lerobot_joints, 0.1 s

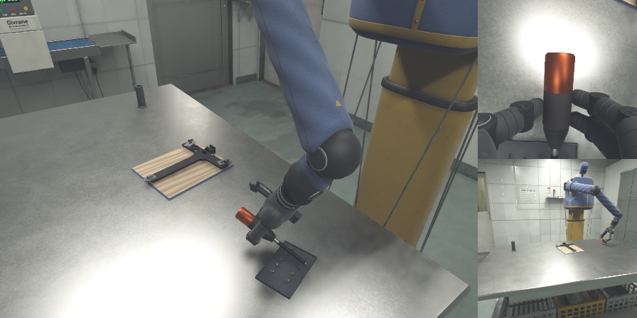R joints 81 -14 -135 70 -77 3 -26, 675 59 75, 1 -49 -87, -92 -34 19, 29, tips 0 -27 176, 15 25 178, -15 25 178. Torso joints 944. Base. Camera 1064 524 669, -48 -69 -54, -82 57 0
{"j1.pos": 80.7, "j2.pos": -14.0, "j3.pos": -135.0, "j4.pos": 69.9, "j5.pos": -76.5, "j6.pos": 3.1, "j7.pos": -25.7, "grip.pos": 19, "thumb_x.pos": 0.0, "thumb_y.pos": -26.6, "thumb_z.pos": 176.0, "index_x.pos": 15.2, "index_y.pos": 24.7, "index_z.pos": 178.3, "middle_x.pos": -15.2, "middle_y.pos": 24.8, "middle_z.pos": 177.7, "t1.pos": 944.0, "forward.pos": 0.0, "left.pos": 0.0, "turn_left.pos": 0.0}

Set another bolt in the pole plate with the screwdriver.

{"j1.pos": 80.9, "j2.pos": -14.7, "j3.pos": -135.4, "j4.pos": 69.6, "j5.pos": -76.1, "j6.pos": 2.7, "j7.pos": -27.6, "grip.pos": 9, "thumb_x.pos": 0.0, "thumb_y.pos": -6.4, "thumb_z.pos": 168.8, "index_x.pos": 15.2, "index_y.pos": 9.7, "index_z.pos": 173.9, "middle_x.pos": -15.2, "middle_y.pos": 8.1, "middle_z.pos": 172.0, "t1.pos": 944.1, "forward.pos": 0.0, "left.pos": 0.0, "turn_left.pos": 0.0}
